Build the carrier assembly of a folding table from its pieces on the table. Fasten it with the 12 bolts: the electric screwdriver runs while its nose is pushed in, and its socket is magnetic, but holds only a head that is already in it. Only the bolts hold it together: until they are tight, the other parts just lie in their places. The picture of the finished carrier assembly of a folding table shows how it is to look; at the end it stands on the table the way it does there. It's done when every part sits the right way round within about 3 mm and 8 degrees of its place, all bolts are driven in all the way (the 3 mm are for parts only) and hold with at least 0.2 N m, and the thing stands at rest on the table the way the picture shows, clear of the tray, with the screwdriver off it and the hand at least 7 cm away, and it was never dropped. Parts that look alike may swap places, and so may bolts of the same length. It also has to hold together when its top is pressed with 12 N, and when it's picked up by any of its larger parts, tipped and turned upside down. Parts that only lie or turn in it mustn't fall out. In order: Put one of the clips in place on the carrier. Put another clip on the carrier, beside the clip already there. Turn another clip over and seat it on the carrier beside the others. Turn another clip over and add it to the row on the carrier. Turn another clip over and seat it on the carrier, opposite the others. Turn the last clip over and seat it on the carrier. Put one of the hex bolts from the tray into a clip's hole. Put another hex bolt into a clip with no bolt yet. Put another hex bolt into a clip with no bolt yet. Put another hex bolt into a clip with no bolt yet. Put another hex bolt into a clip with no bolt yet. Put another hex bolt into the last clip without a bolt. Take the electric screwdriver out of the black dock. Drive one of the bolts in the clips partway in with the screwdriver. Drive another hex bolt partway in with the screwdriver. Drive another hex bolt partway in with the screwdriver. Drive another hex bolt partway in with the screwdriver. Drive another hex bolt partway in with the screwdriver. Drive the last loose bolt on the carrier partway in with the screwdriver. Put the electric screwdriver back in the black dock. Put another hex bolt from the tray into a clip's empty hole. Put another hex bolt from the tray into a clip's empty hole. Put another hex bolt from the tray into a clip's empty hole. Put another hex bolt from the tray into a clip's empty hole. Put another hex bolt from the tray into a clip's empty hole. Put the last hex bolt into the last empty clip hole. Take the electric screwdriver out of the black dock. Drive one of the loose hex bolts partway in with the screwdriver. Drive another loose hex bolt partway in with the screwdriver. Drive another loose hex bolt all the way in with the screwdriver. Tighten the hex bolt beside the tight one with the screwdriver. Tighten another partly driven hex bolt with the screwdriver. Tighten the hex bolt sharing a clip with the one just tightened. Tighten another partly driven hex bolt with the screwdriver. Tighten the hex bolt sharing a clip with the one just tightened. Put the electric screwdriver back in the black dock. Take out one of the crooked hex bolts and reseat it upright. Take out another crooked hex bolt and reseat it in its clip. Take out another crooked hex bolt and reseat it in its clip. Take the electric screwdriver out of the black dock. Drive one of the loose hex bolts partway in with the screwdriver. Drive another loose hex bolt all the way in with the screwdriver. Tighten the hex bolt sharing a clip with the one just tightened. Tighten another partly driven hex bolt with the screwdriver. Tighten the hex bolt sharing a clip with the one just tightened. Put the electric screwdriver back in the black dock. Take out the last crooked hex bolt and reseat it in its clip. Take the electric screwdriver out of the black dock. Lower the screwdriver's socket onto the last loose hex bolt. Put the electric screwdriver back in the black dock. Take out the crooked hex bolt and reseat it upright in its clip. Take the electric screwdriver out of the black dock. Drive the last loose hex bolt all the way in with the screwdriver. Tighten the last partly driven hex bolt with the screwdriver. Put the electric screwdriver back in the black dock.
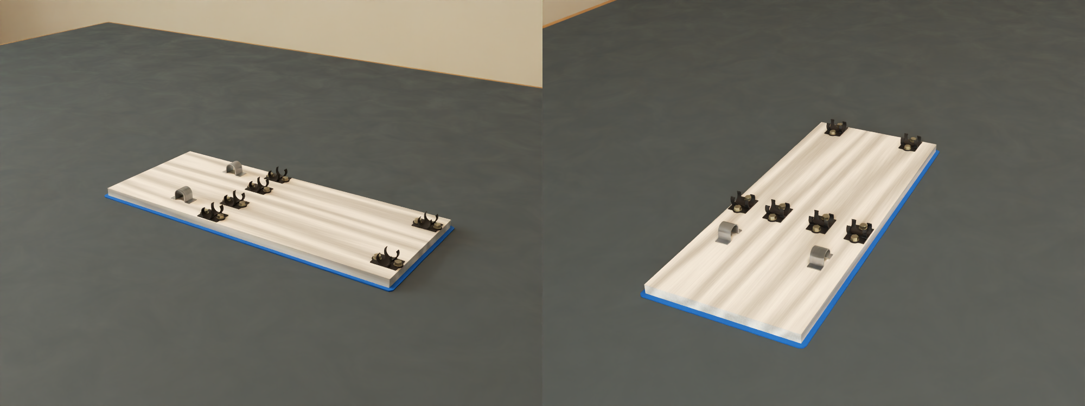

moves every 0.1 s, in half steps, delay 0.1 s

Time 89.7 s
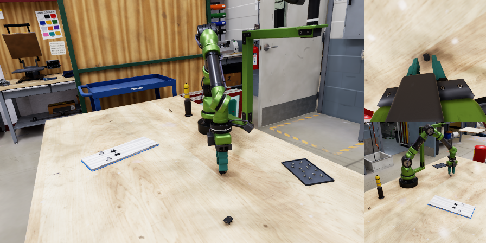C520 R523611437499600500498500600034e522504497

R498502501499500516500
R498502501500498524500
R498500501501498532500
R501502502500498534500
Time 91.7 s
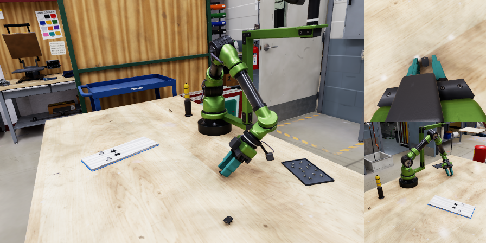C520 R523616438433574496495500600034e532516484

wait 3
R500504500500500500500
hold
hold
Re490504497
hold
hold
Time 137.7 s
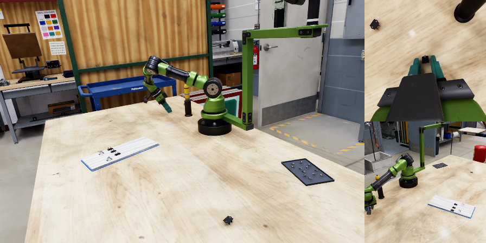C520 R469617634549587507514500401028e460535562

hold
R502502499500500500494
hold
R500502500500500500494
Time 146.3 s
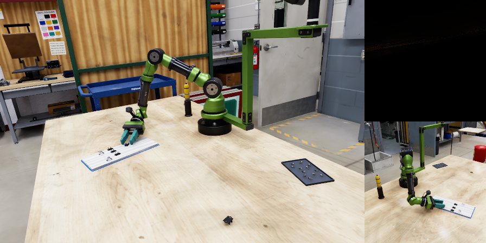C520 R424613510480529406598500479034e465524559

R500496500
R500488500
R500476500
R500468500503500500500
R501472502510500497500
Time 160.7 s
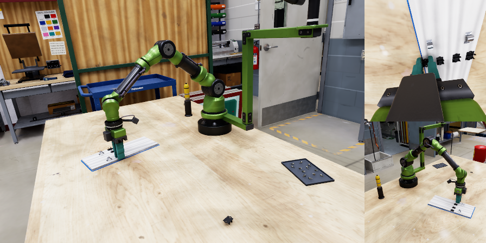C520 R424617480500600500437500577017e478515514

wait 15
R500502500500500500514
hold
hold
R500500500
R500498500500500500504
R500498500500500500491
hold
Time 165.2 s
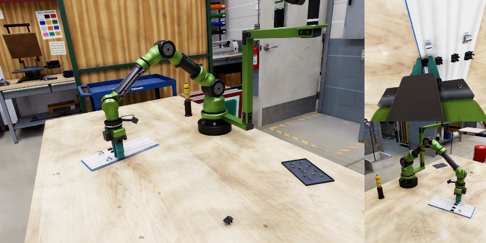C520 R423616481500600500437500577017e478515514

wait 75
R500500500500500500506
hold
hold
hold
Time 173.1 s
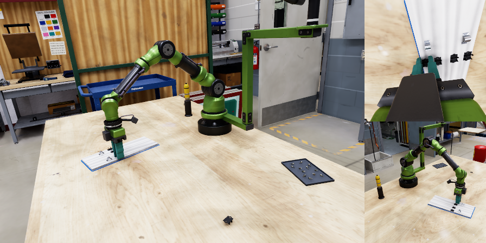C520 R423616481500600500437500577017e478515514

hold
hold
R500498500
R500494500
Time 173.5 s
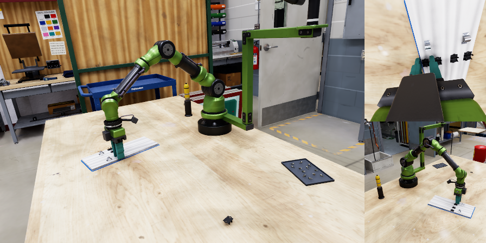C520 R423616481500600500437500577023e478515514

R500486500
R502472499
R504464495
R513470483498500501500
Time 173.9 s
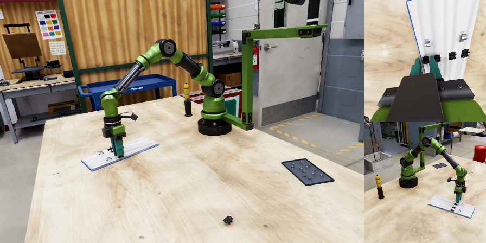C520 R423611481500600500437500577023e480513515

R522482469498500504500
R539492447496498505500
R550496432493498507500
R557498425491498509500
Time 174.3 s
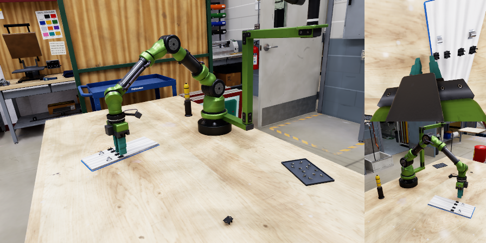C520 R431608470496600497436500577023e485509512

R559498425493498507511
R563498423493498507500
R563498420491498509500
R563498420491498509500
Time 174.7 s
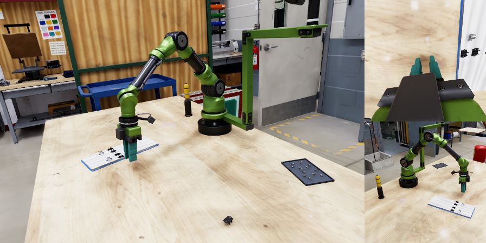C520 R444608454490599491435500576026e493507507

R563498423491498509500
R564498424491498509500
R564498424491500509500
R565498423491500509500
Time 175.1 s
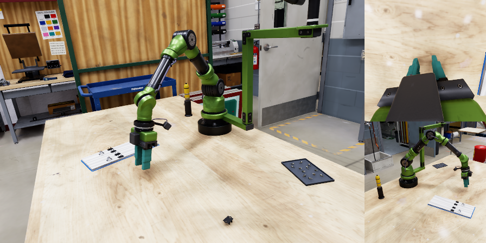C520 R457608437483597485434500575034e502508500

R567498425493498507500
R568498426491498509500
R570498427491498509500
R572498426491498509500
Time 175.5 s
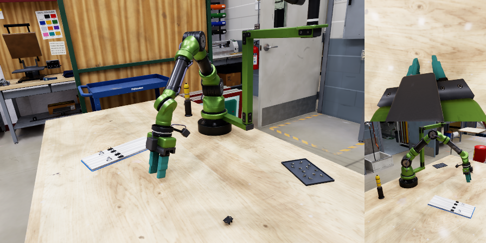C520 R472607421477595480434500575034e511510493

R572496426493498510500
R573498427491498509500
R574498429491498509500e532524472
R574498429491498509500e517528473
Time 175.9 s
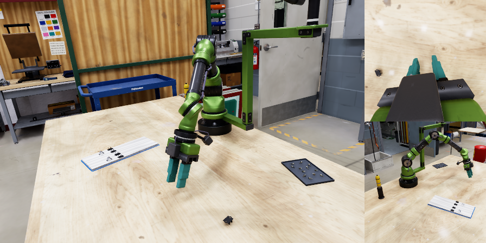C520 R488607406471592474432500574034e520514486

R574496429491498509500e514532472
R577496429491498509500e518538470
R578496431491498509500e519544469
R575498433493498507500e518550467
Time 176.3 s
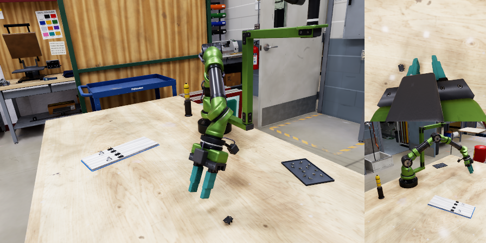C520 R504606390466589469432500573034e524522479

R569498438493498507500e518552467
R554500451494498505500
R537506466495498504500e512538482
R520518480
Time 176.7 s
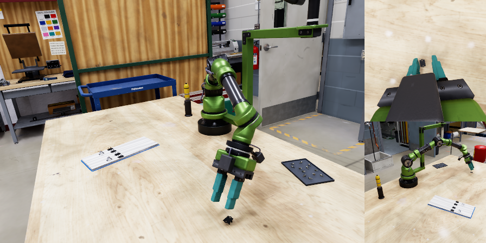C520 R516606380463586465431500572034e528533473

R506524491498500501500e490522490
R502520496
R499512498
hold
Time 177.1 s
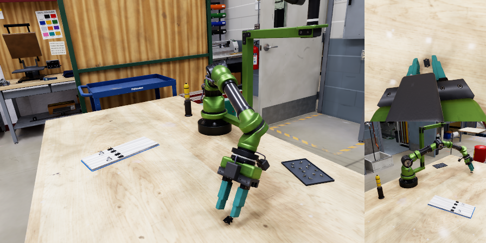C520 R517610379462585464431500572034e527536472

R500502500
hold
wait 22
R501502502497500502500
R501502502495498504500
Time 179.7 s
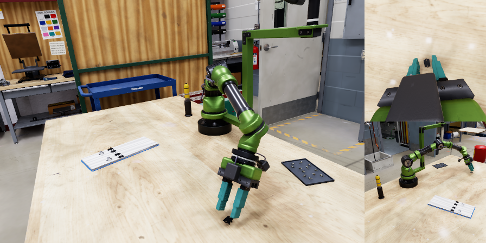C520 R517611379462585463431500572034e527536472

R502506503490496510500
R504508505485496516500
R505512506485496516500
R501512504488498511500
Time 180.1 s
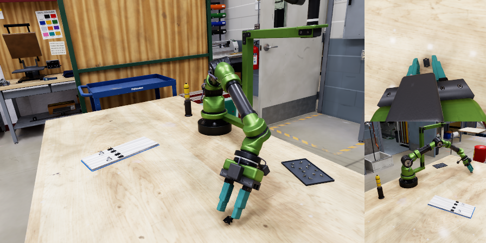C520 R518612380455577455429500570034e531532474

R500516503493498507500
R503518500
R501516502
R500510500
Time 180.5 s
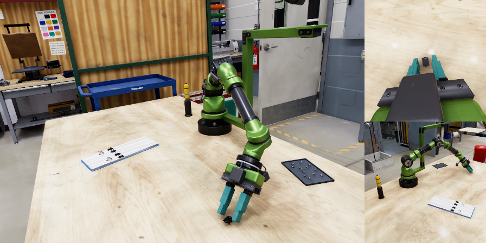C520 R518616380453574452428500570034e531533473

R500508500
hold
hold
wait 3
Re490504497
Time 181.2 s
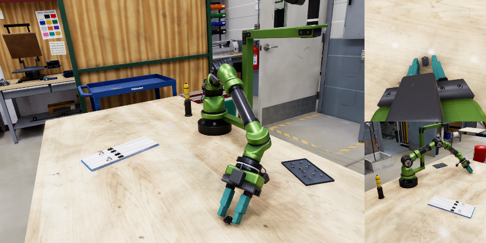C520 R518616380453574452428500570034e531534473

hold
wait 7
R500504500500500500494
hold
hold
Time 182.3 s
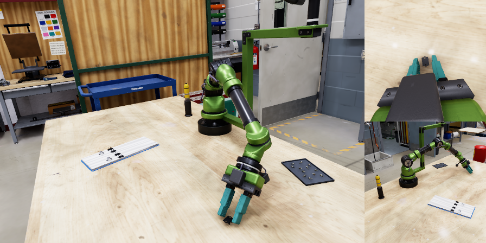C520 R518616380453574452428500570034e530534473

hold
R500504500502500499494
hold
R498504501500500500494
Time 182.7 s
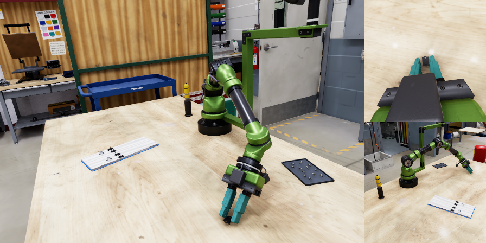C520 R518616380454574452428500570024e530534473

hold
R498504501500500500494
hold
hold
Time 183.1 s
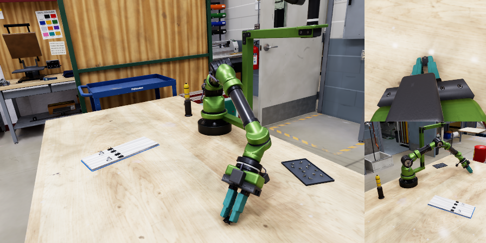C520 R518616380453574452428500570017e530534473

hold
R499504498502500499494
hold
R500504500500500500500
hold
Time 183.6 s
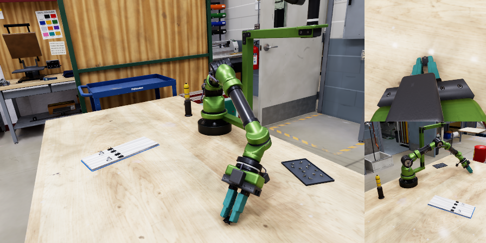C520 R518616380453574452428500570017e530534473

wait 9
R500500500
R500494500
R498480501e485492503
R497462500
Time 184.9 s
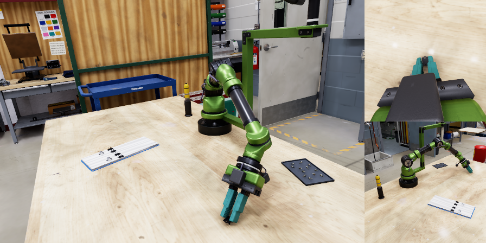C520 R518616380454574452428500570017e529533473

R492456506503504498500e478480511
R485462516505510494500
R468476531509518489500
R453490551516528481500
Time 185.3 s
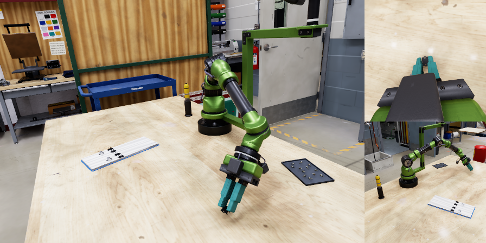C520 R516607382454577456432500573017e524529476

R436496566520536476500
R431500572521540470500
R428500574518542467500
R429500576517542465500
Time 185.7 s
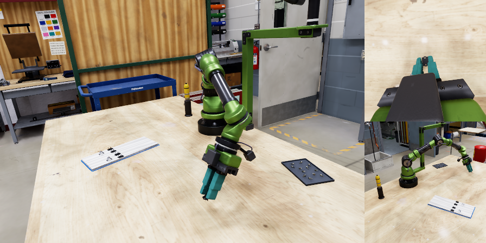C520 R502607396461590479453501589017e513524480

R431500575514542465500
R432502576510542463500e425492537
R432500576507542463500
R432498574505542462500
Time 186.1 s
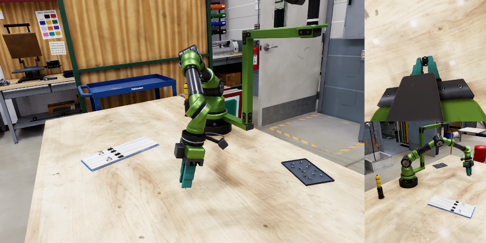C520 R487607413483598496483501599017e497521488

R435498574503542463500
R435500574500542463500
R435498577496542464500
R437496580493542463500e433496581
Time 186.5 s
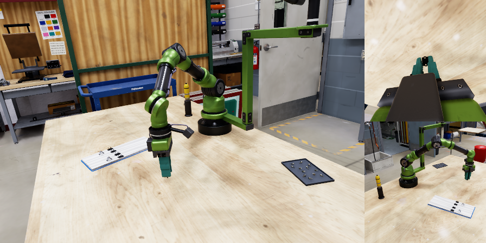C520 R473606428510599498515500599017e483519501

R440496581490542463500
R441500579489542464500
R441500579485542466500
R443500581482542468500
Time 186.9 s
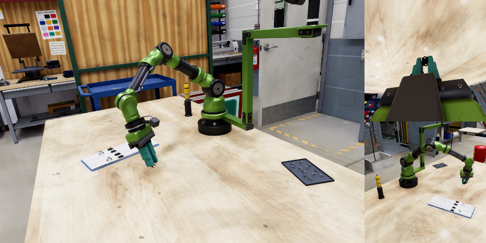C520 R460606445533593483545500589017e471519521

R444500583478542469500e462510609
R447498583476542470500
R449498586476542473500
R452500587474542474500e487524618
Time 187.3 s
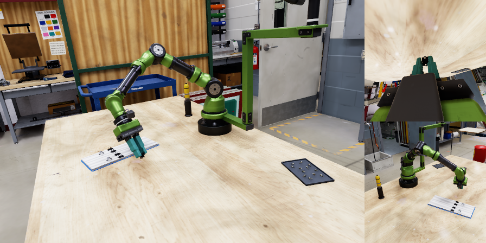C520 R449605463543579456571500571017e465521544

R453500588471542477500
R454500590468542479500
R454500590467542482500
R455500592467542485500e521530598
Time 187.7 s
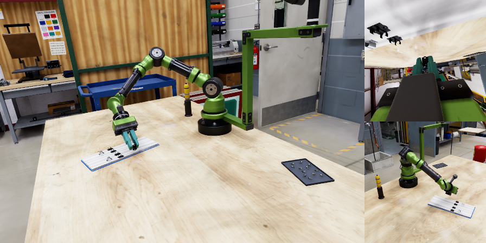C520 R438605482536559428589500545017e466528570

R458502589466540487500e525520576
R463504586467538492500e523516560
R472506570474532494500e517516544
R479512550480524497500e510516527
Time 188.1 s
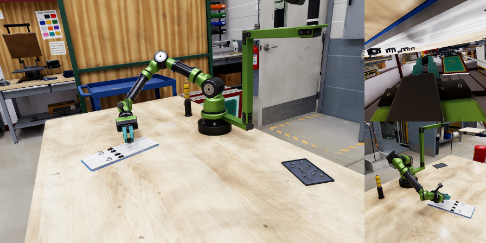C520 R430606501516536408599500517017e471532583

R488520528489514498500e496516508
R494528512e487514492
R497528502e484510485
R500518500500500500500e487506485
